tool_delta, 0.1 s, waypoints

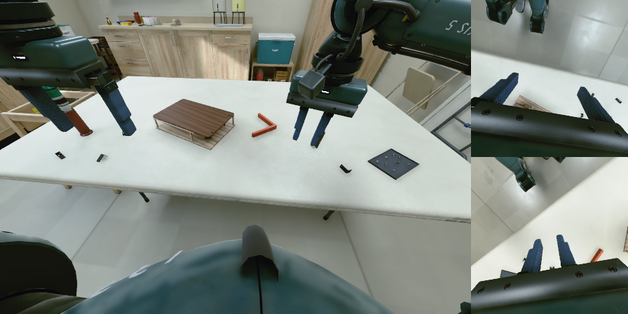R 154 211 276, 0 100 0, -88 0 48, 27. L -242 152 231, 0 100 0, -99 0 10, 110. Base. Head 6 45. Camera 425, 0 71 71, 100 0 0

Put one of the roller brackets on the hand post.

R457456534500500522488 L500500500500500500500 E501501
